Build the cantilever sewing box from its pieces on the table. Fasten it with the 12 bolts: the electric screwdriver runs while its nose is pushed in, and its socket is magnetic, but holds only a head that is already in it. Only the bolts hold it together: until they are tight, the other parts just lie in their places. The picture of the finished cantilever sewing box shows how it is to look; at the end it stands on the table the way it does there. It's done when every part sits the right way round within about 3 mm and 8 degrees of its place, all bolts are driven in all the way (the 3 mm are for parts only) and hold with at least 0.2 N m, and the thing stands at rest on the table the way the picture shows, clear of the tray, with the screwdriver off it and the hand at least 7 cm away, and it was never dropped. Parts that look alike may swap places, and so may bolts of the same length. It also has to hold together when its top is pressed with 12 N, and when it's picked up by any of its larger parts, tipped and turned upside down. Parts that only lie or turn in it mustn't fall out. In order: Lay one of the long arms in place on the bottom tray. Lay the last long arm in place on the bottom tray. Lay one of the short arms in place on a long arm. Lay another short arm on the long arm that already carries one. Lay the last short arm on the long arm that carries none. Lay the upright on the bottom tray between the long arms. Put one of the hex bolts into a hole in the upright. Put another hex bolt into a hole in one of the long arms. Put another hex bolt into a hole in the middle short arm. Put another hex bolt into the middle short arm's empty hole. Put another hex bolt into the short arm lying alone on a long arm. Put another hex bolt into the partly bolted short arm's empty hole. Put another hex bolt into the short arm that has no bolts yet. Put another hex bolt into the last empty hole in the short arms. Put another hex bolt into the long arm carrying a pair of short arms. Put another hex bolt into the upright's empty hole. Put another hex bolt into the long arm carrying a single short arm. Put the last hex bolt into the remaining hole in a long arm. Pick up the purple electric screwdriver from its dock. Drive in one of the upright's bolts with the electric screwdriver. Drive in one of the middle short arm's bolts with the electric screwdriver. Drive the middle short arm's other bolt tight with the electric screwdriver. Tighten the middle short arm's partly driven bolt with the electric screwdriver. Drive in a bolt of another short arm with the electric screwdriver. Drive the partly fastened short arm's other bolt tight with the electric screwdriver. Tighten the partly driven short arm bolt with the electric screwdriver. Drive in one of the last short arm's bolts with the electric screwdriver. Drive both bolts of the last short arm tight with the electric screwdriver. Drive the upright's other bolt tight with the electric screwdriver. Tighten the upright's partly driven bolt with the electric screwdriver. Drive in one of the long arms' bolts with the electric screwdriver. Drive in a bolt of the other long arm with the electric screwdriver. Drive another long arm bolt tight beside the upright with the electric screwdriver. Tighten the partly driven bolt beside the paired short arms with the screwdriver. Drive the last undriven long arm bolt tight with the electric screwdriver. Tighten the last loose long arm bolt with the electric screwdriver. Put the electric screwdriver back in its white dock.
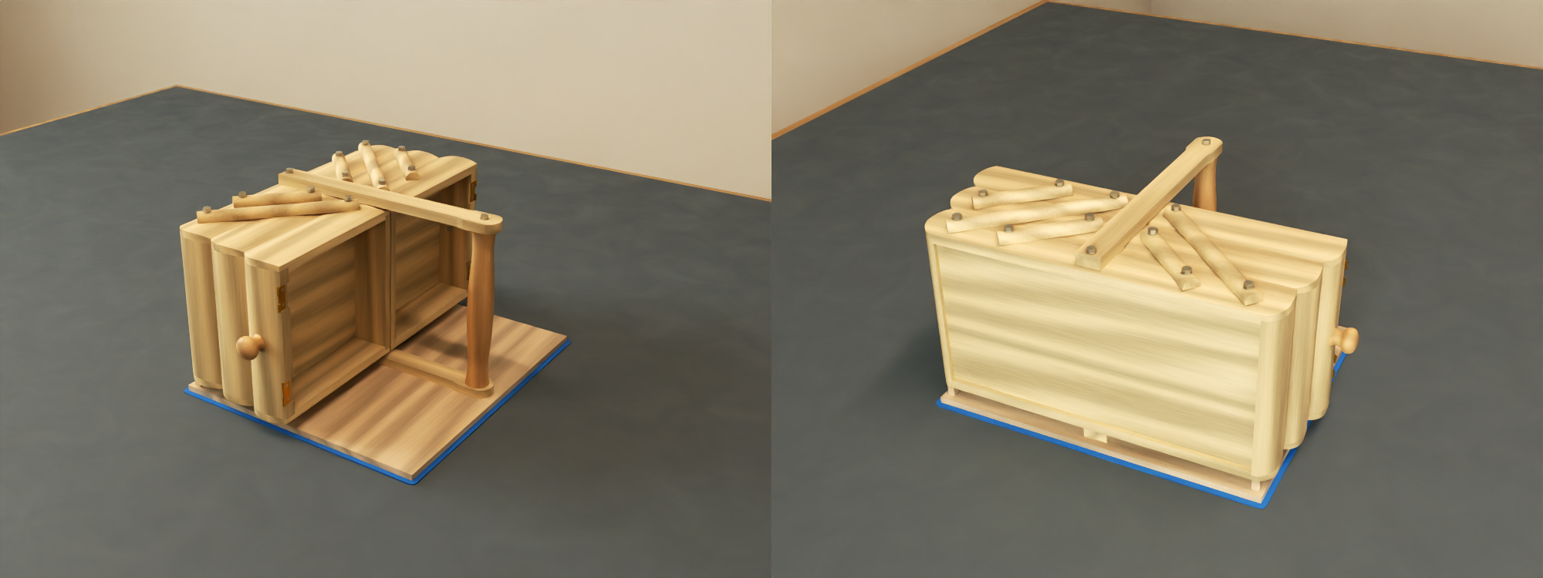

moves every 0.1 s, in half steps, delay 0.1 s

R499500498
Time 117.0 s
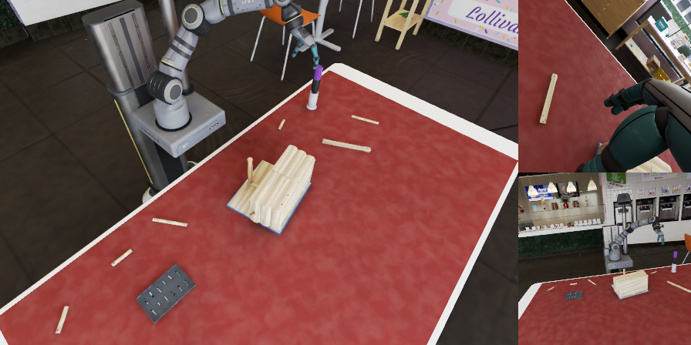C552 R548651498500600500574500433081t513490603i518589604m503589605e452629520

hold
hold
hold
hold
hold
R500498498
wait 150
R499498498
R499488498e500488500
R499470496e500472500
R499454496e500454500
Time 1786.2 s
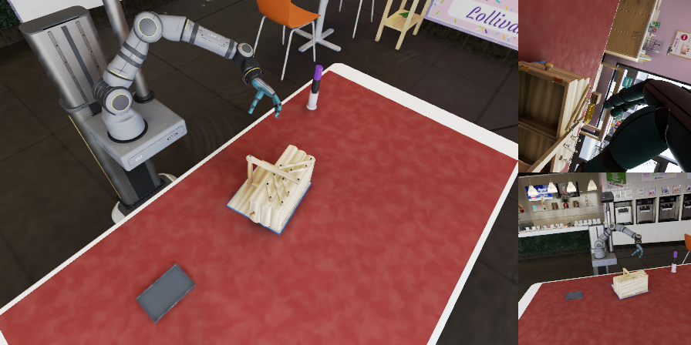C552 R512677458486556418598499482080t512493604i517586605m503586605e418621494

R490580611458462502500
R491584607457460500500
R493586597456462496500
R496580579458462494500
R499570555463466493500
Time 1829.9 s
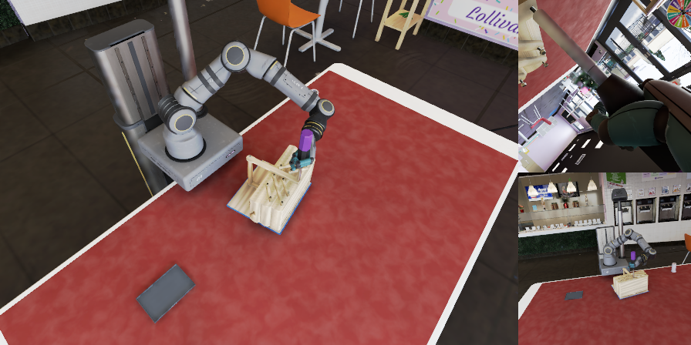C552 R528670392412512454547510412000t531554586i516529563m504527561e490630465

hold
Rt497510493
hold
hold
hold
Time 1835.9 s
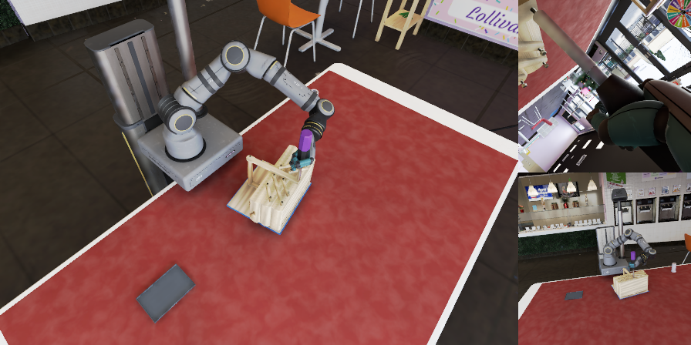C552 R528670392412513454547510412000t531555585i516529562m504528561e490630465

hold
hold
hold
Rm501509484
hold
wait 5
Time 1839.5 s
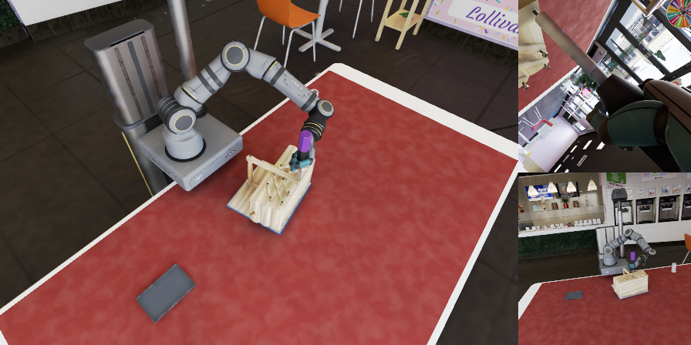C552 R528670392412514454547510412000t531555585i517529562m505527561e490630465

hold
hold
hold
hold
hold
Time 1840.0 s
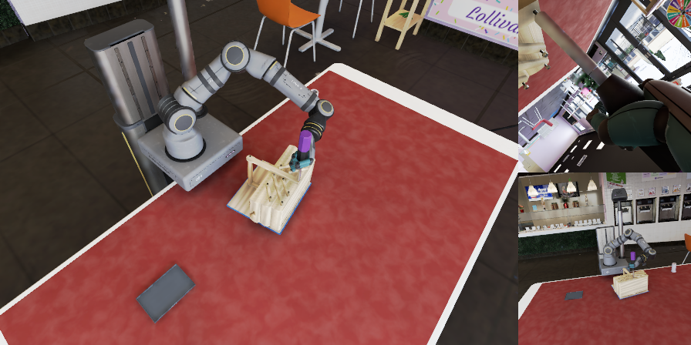C552 R528671392412514454547510412000t531555585i517529562m505527561e490630465

R499500498
R500496498
Ri501508479
R500496498
R500496498
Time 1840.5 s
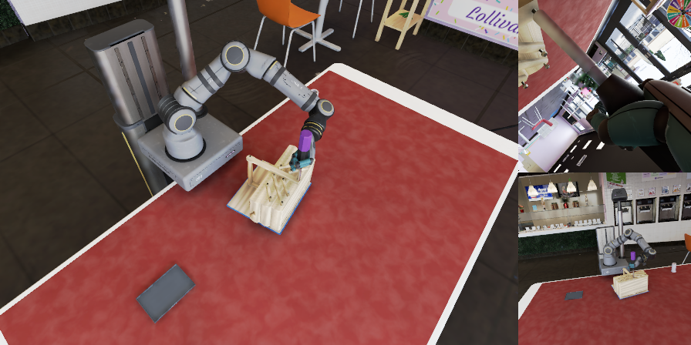C552 R528670392412513454547510412000t531555585i517529562m505527561e490630465

hold
hold
hold
hold
Rm499509484
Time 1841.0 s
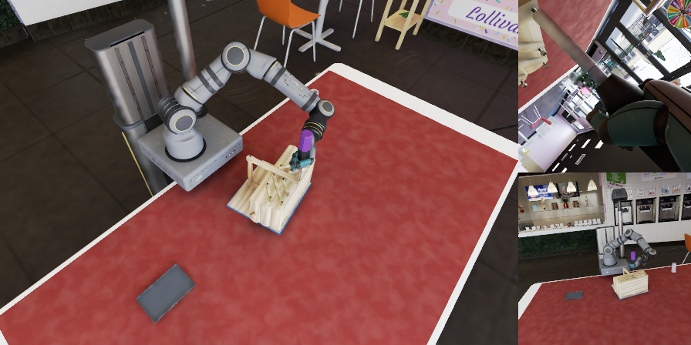C552 R528670392412512454547510412000t531555585i516529562m505528561e490630465

hold
hold
hold
hold
Rm500509484
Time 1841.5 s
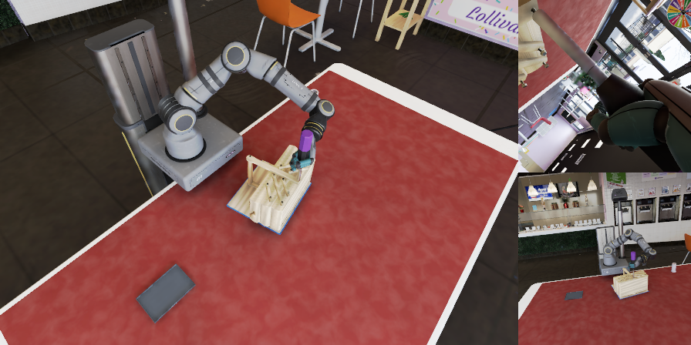C552 R528670392412512454547510412000t531555585i516529562m504528561e490630465

hold
hold
hold
hold
hold
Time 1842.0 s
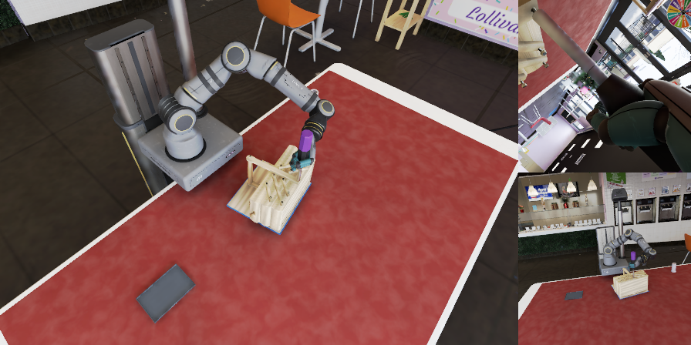C552 R528670392412512454547510412000t531555585i516529562m504528561e490630465

hold
Rm501509484
hold
hold
hold
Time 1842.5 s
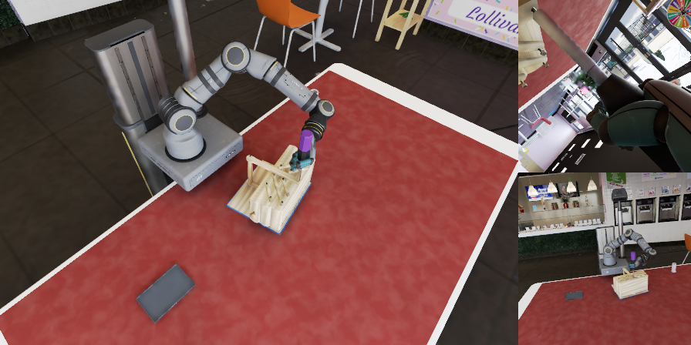C552 R528670392412512454547510412000t531555585i516529562m505528561e490630465

hold
hold
Rm500509484
hold
hold
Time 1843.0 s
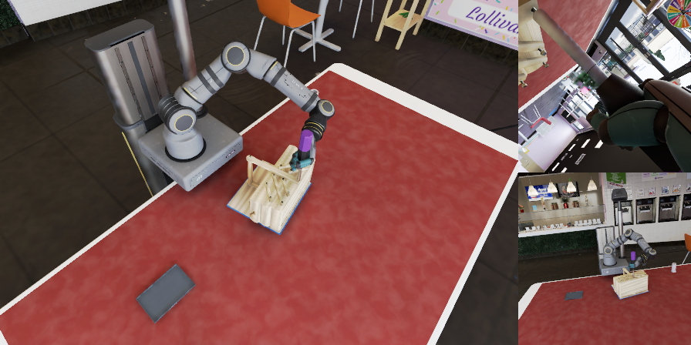C552 R528670392412512454547510412000t531555585i516529562m505528561e490630465

hold
hold
hold
Rm499509484
hold
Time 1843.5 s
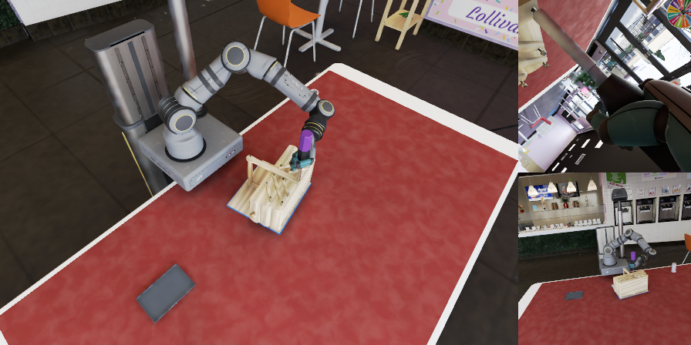C552 R528670392412512454547510412000t531555585i516529562m505528561e490630465

hold
hold
hold
hold
hold
